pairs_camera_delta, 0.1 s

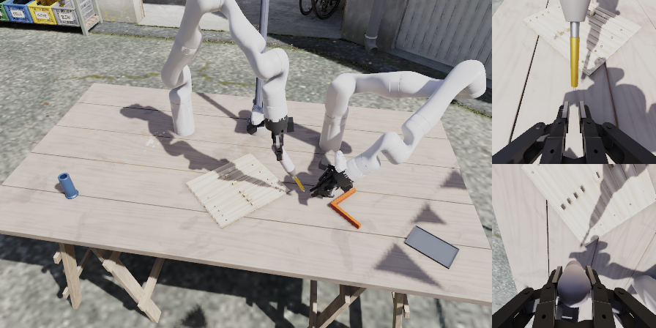R 112 -44 1209, 14 77 62, 5 -63 77, 35. L 255 95 1305, -66 47 58, 16 -67 72, 14. Camera 1017, 0 -73 -68

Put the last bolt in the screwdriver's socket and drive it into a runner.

R: position x=+0 y=-1 z=-1 rotation rx=+0.0 ry=+0.1 rz=-0.1 grip=-10 | L: position x=+0 y=-1 z=-1 grip=+36
